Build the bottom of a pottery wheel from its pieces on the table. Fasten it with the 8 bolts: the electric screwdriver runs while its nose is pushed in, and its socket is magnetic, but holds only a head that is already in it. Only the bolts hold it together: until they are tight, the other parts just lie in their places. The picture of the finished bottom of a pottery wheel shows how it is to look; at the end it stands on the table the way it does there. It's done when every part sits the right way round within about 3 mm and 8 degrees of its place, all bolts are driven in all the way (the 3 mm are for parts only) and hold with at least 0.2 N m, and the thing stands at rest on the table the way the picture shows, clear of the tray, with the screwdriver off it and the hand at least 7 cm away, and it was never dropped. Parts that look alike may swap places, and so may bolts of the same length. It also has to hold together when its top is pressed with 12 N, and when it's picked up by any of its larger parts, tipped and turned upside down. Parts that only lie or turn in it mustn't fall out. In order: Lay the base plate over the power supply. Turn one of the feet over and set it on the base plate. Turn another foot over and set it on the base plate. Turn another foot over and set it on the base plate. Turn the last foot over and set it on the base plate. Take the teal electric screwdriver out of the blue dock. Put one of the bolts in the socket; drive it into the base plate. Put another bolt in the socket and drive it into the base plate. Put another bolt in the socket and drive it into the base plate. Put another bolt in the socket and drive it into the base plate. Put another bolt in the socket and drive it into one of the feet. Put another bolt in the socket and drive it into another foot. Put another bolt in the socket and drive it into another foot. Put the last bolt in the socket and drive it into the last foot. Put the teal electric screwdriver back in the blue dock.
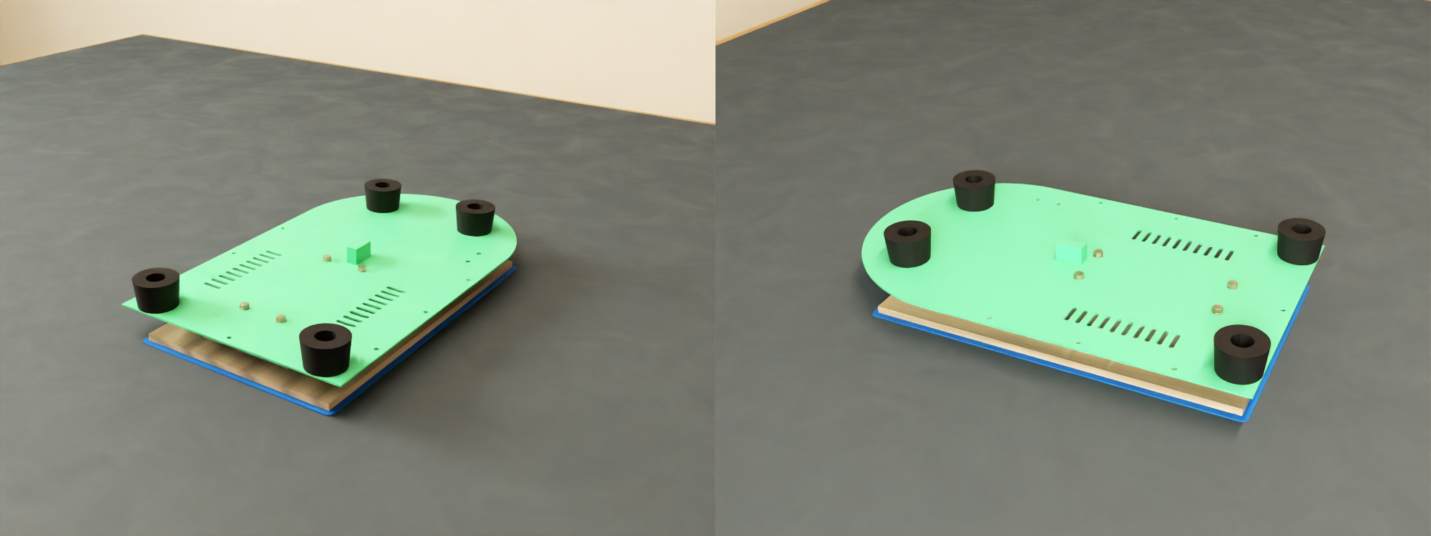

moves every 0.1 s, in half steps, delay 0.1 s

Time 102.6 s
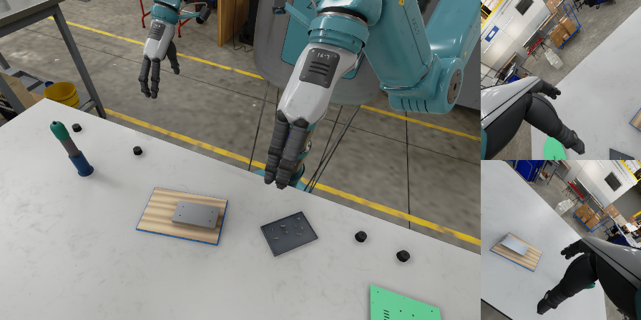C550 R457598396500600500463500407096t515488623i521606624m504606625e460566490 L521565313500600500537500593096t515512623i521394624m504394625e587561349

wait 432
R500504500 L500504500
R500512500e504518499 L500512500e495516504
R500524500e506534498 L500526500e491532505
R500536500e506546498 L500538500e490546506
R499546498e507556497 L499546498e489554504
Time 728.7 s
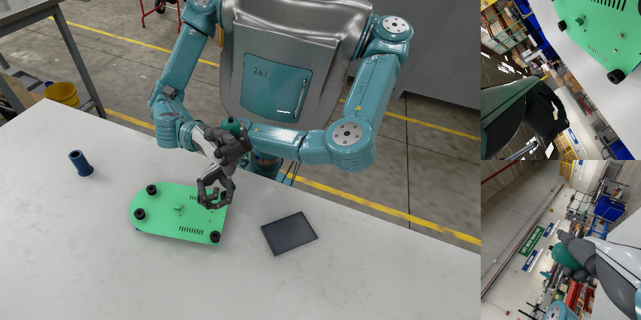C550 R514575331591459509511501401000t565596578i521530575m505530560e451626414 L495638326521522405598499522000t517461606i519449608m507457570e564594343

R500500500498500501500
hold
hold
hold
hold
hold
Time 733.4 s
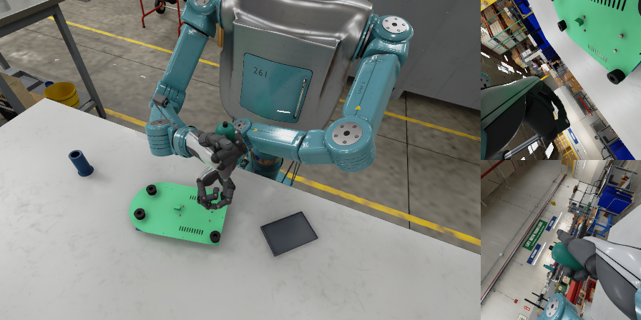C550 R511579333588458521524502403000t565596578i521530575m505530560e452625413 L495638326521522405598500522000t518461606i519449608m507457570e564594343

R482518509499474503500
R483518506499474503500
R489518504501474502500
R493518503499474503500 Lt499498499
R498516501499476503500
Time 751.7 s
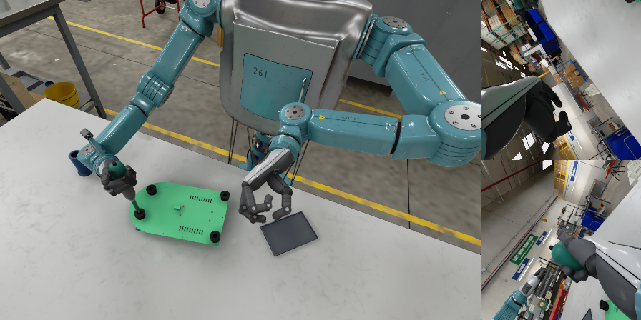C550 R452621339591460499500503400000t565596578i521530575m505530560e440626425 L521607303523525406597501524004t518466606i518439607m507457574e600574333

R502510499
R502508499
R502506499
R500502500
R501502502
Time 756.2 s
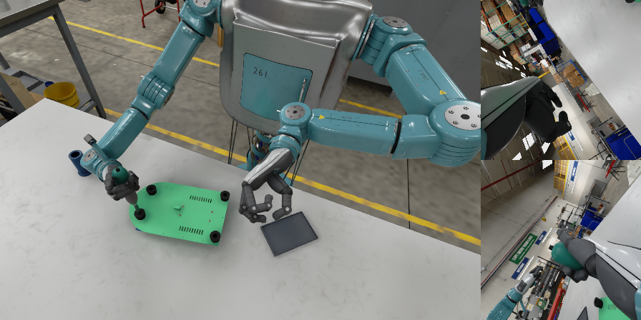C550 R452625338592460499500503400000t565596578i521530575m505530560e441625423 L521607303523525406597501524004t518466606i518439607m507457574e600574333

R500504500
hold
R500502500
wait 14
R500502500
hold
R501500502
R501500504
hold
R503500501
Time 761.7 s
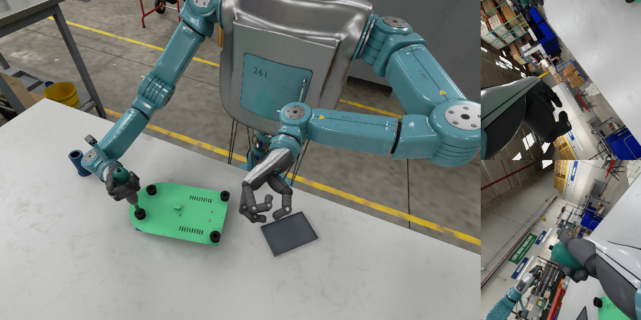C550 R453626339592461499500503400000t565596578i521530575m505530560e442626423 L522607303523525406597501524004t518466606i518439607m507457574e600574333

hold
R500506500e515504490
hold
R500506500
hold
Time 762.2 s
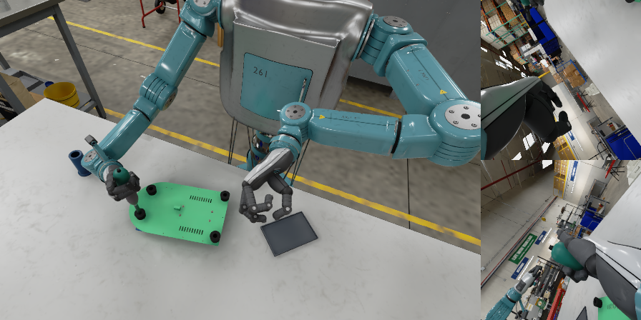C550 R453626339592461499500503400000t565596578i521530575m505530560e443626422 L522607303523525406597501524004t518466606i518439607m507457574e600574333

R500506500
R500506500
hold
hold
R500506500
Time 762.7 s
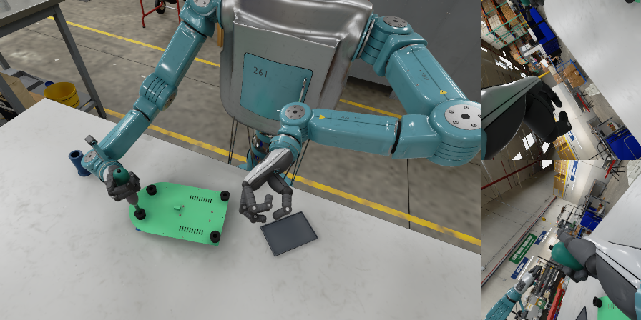C550 R453626339592461499500503400000t565596578i521530575m505530560e443626422 L522607303523525406597501524004t518466606i518439607m507457574e600574333

hold
R500506500
hold
hold
hold
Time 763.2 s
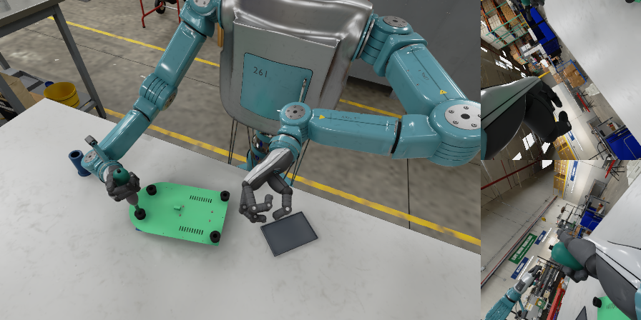C550 R453626338592461499500503400000t565596578i521530575m505530560e443626422 L522607303523525406597501524004t518466606i518439607m507457574e600574333

hold
R500506500
hold
hold
hold
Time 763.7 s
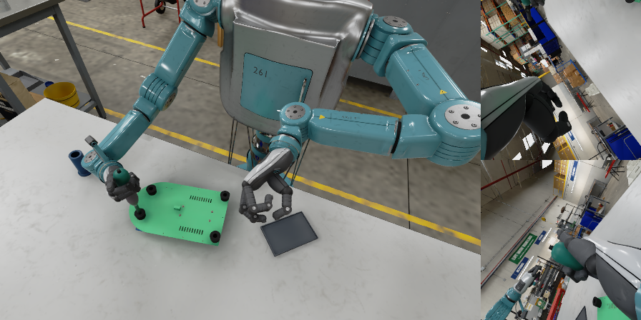C550 R453627338592461499500503400000t565596578i521530575m505530560e443626421 L522607303523525406597501524004t518466606i518439607m507457574e600574333

hold
R500506500
hold
hold
hold
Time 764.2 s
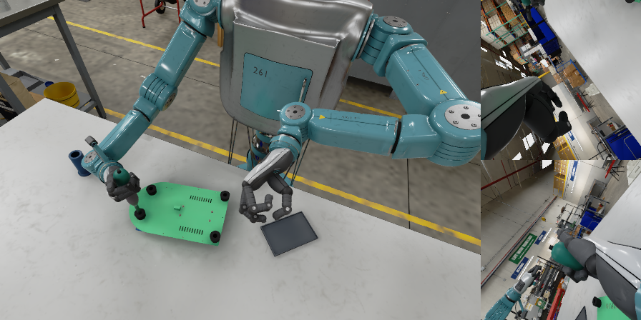C550 R453627338592461499500503400000t565596578i521530575m505530560e444626421 L522607303523525406597501524004t518466606i518439607m507457574e600574333

hold
R500506500
hold
hold
hold
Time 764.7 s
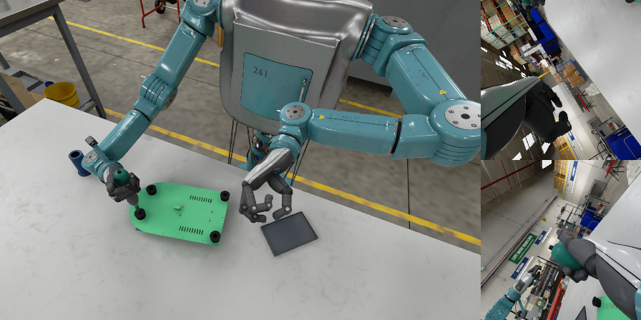C550 R453627338592461499500503400000t565596578i521530575m505530560e444626421 L522607303523525406597501524004t518466606i518439607m507457574e600574333

R499506503
hold
R500506500
hold
R500506500
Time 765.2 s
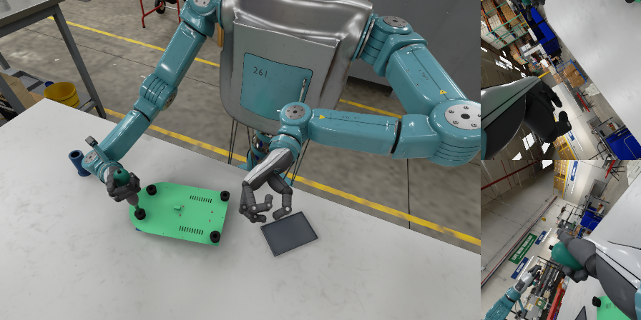C550 R453627338592461499500503400000t565596578i521530575m505530560e444626421 L522607303523525406597501524004t518466606i518439607m507457574e600574333

hold
hold
R500508500
hold
hold
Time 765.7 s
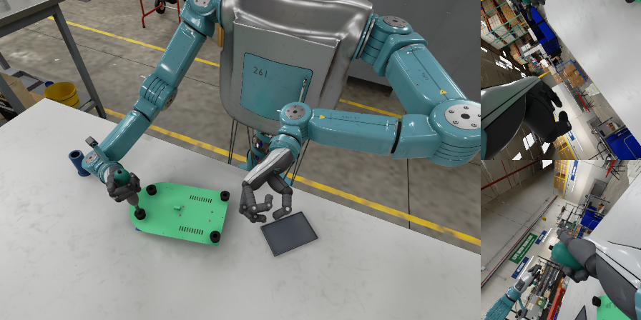C550 R453627339592460500501502400000t566596578i521530575m505530560e444625421 L522607303523525406597501524004t518466606i518439607m507457574e600574333

hold
hold
hold
hold
hold
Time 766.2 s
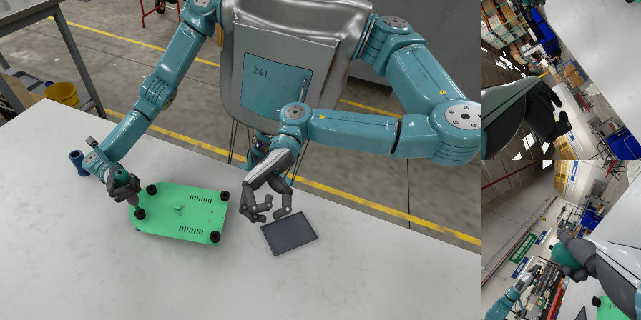C550 R453627338592461500500502400000t566596578i521530575m505530560e444626421 L522607303523525406597501524004t518466606i518439607m507457574e600574333

hold
hold
hold
hold
hold
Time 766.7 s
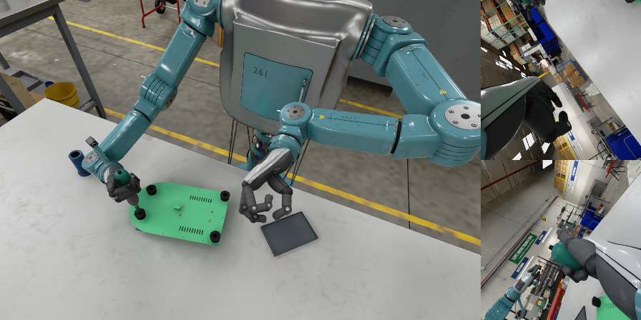C550 R453627338592461499500502400000t566596578i521530575m505530560e444626421 L522607303523525406597501524004t518466606i518439607m507457574e600574333

hold
hold
hold
hold
hold
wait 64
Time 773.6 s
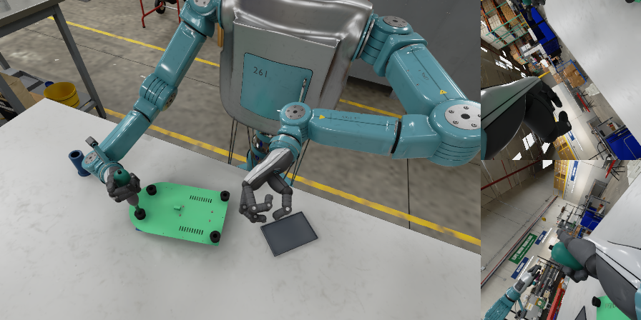C550 R453627338592461499500502400000t566596578i521530575m505530560e444626421 L522607303523525406597501524004t518466606i518439607m507457574e600574333

hold
hold
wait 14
R498502501
R500498500
R501492502
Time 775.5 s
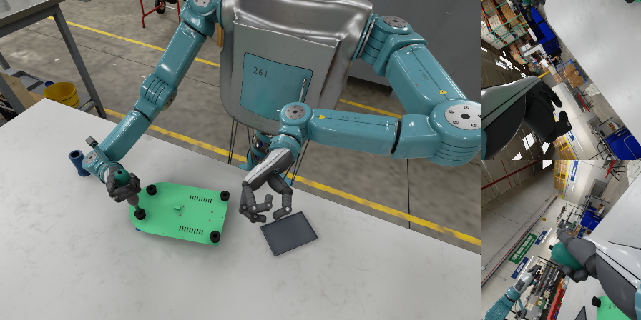C550 R453627338592461499500502400000t566596578i521530575m505530560e444626421 L522607303523525406597501524004t518466606i518439607m507457574e600574333

R501484502
R498470501
R498460501
R493460503500506500500
R482462503500514500500
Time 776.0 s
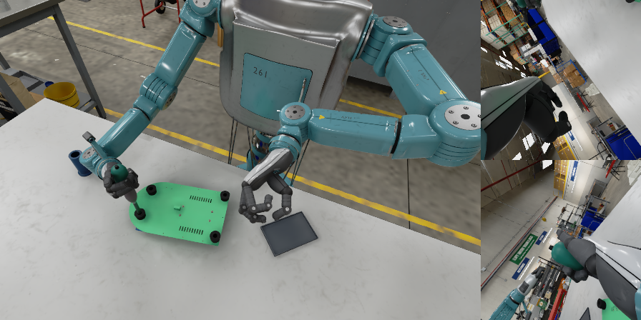C550 R452621339592460499500503400000t566596578i521530575m505530560e443627425 L521607303523525406597501524004t518466606i518439607m507457574e600573333

R467468504500522500500
R457474506500528500500
R450480511499534503500
R447484514499536503500
R443484518500536500500e496514551
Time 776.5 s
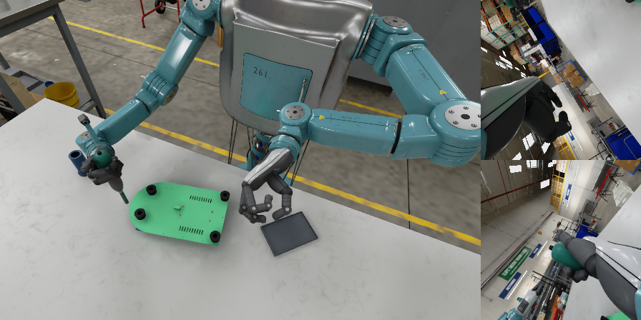C550 R442614339589460477476502403000t566596578i521530575m505530560e442631437 L521607303523525406597501524004t518466606i518439607m507457574e600573333

R439484519500536500500
R436484523500536500500
R435484525500538500500
R436484529500538500500
R436486533498536501500
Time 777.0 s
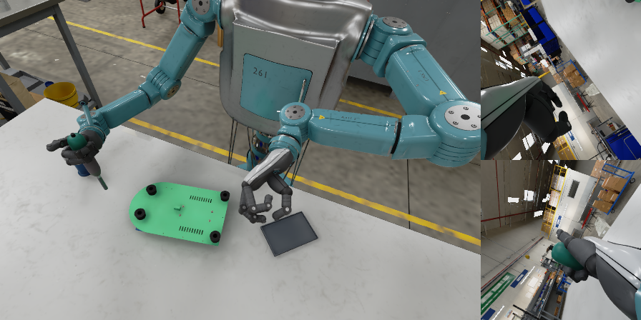C550 R423609345574460446442502418000t566596578i521530575m505530560e443634449 L521607303523525406597501524004t518466606i518439607m507457574e600574333

R433488537498536501500
R432488541500536500500e507504540
R432486546500536500500
R431484548500536500500
R430486551500536500500
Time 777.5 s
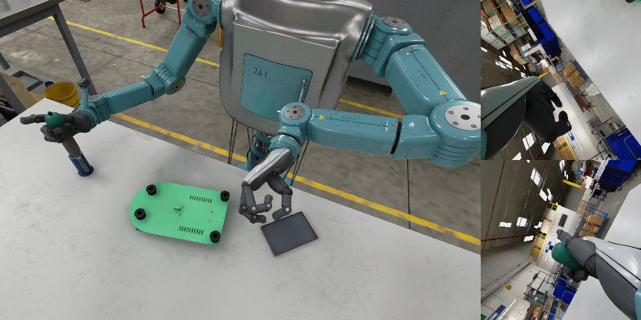C550 R405606354555460427421501439000t566596578i521530575m505530560e445635458 L521607303523525406597501524004t518466606i518439607m507457574e600574333

R429486555500536500500
R435488553500532500500
R443490546500528500500
R459492533500522500500
R476494520500514500500e501498513
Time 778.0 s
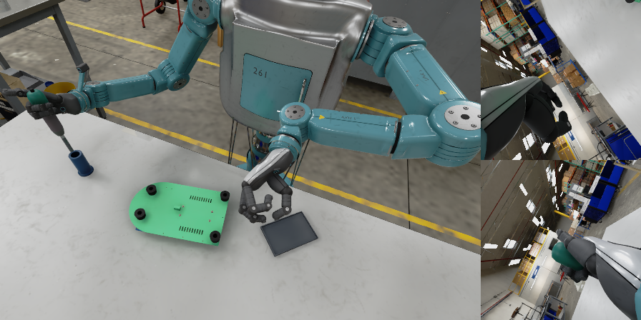C550 R386603368531459414406502466000t566596578i521530575m505530560e448636464 L521607303523525406597501524004t518466606i518439607m507457574e600574333

R489496511
R497498503500502500500
hold
hold
hold
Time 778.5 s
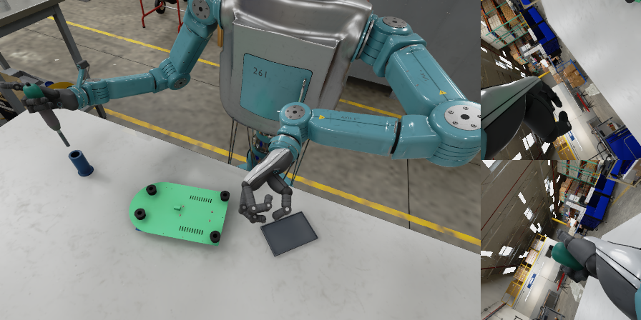C550 R385603369528459413405502469000t566596578i521530575m505530560e448636464 L521607303523525406597501524004t518466606i518439607m507457574e600574333

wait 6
R500498500
hold
hold
hold
hold
hold
R500500500503500501500
R500506500
R501514497
R501524497502500499500
R502532499
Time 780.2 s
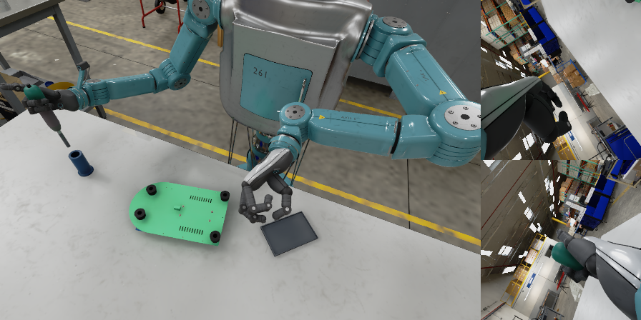C550 R385605369528460413405502469000t566596578i521530575m505530560e449637463 L521607303523525406597501524004t518466606i518439607m507457574e600574333

R503540501503500501500
R500544500
R500546500
R502546499
R502548499
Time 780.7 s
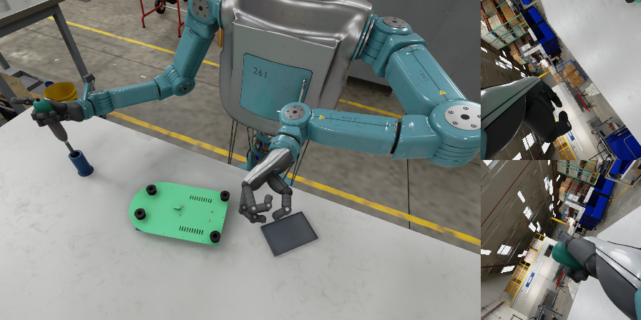C550 R385617369528460413405502469000t566596578i521530575m505530560e454640458 L521607303523525406597501524004t518466606i518439607m507457574e600574333

R502548499
R502544499502500499500
R500536500
R499526498
R499516498
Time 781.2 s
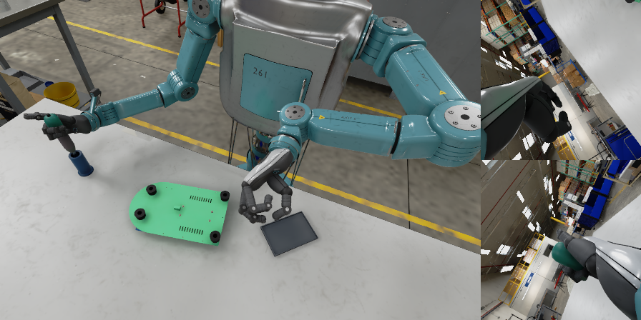C550 R385628369528460413405502469000t566596578i521530575m505530560e456641453 L521607303523525406597501524004t518466606i518439607m507457574e600574333

R500506500
hold
hold
hold
hold
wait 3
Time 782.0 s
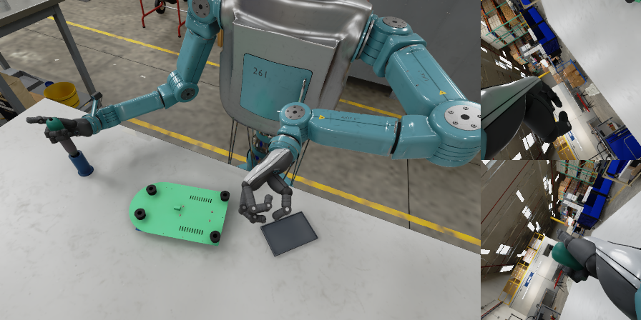C550 R385630369528460412405502469000t566596578i521530575m505530560e457641453 L521607303523525406597501524004t518466606i518439607m507457574e600574333

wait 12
R500502500501500502500
R502506499499500503500
R502508499499500503500
R501508502
R501508502
R500510500
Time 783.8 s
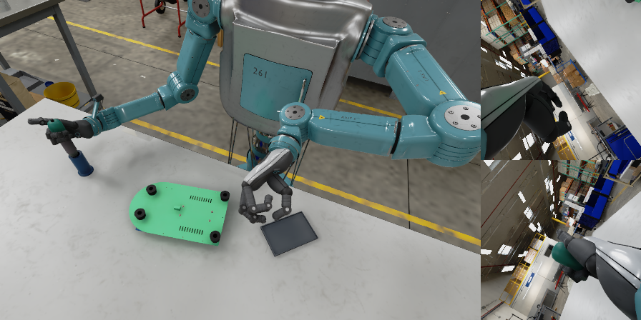C550 R385631369528460413405501469000t566596578i521530575m505530560e457641452 L521607303523525406597501524004t518466606i518439607m507457574e600574333

R501510497
R502508499
R500506500
hold
hold
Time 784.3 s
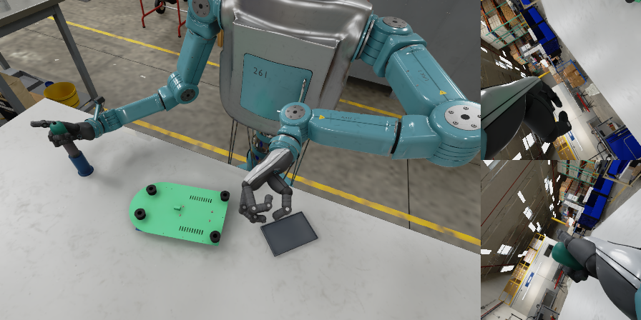C550 R385633369528460413405501469000t566596578i521530575m505530560e457641451 L521607303523525406597501524004t518466606i518439607m507457574e600574333

R500500500
hold
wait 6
Ri501503494m500503498
Ri500514513m500509522
Ri501537527m500530543
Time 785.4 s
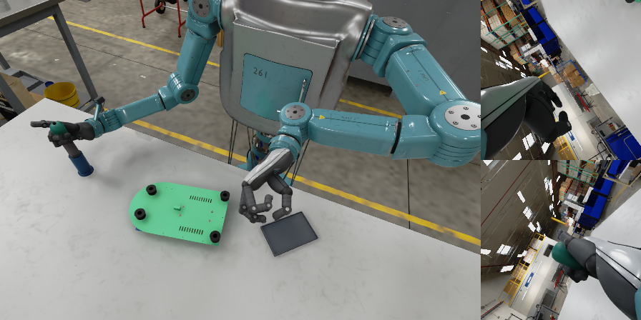C550 R385634369528461412405501469000t565595579i521537584m505533572e457641451 L521607303523525406597501524004t518466606i518439607m507457574e600574333

Ri502544524m500551546
R504498499498500501500i502541515m500547528
R502500499i501521505m500528510
Ri501507501
Ri500499500m500502500
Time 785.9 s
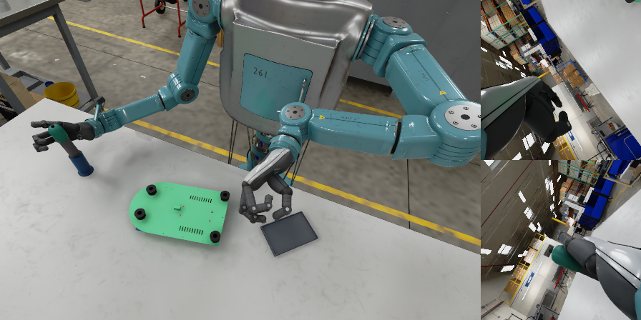C550 R385634369528460413405500469000t564595580i523581605m505584611e457641451 L521607303523525406597501524004t518466606i518439607m507457574e600574333

hold
R501500502
R501500504
R501498504
R501498504
hold
R501502504
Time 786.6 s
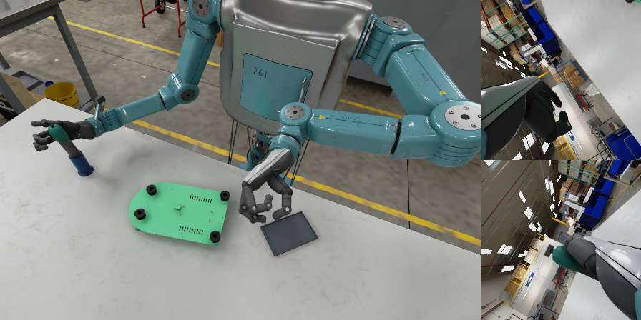C550 R386633370528460413405500469000t564595580i523580605m505584611e457641452 L521607303523525406597501524004t518466606i518439607m507457574e600574333

hold
R501500504
hold
R501500502
hold
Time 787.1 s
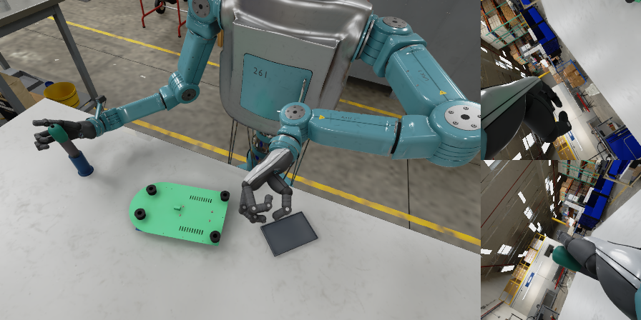C550 R386633371528460413405501469000t564595580i523580605m505584611e458641452 L521607303523525406597501524004t518466606i518439607m507457574e600574333

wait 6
R497500503
R494500511
R490500519
R486502529
R483502539
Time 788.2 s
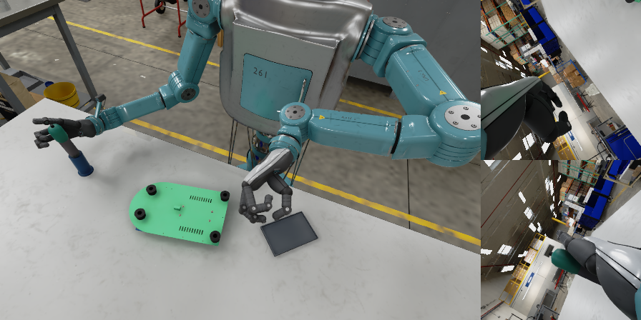C550 R385633373528460413405500469000t564595580i523580605m505584611e457641454 L521607303523525406597501524004t518466606i518439607m507457574e600574333

R481500552
R481502561
R480502565
R479500568
R479500564
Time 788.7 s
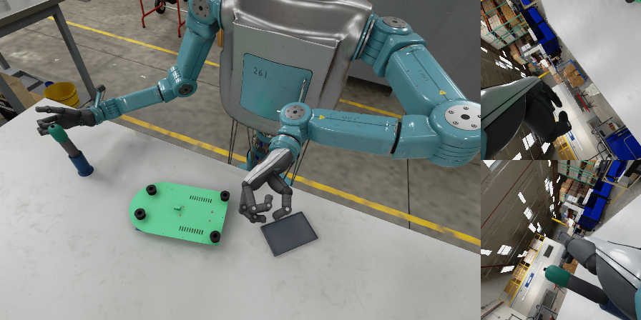C550 R379634388528460413405501469000t564595580i523580605m505584611e454639462 L521607303523525406597501524004t518466606i518439607m507457574e600574333

R481500557
R486500546
R489498532
R494500517
R498500507
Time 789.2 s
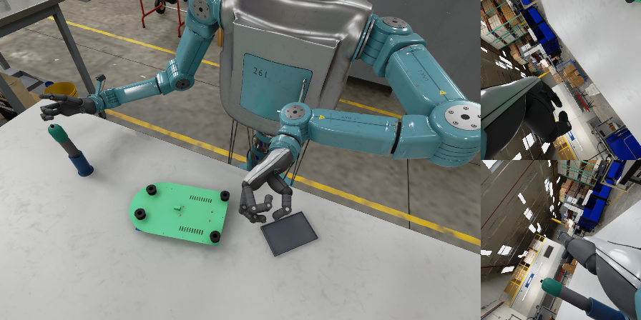C550 R375634401528460413405501469000t564595580i523580605m505584611e452638467 L521607303523525406597501524004t518466606i518439607m507457574e600574333

hold
hold
hold
hold
hold
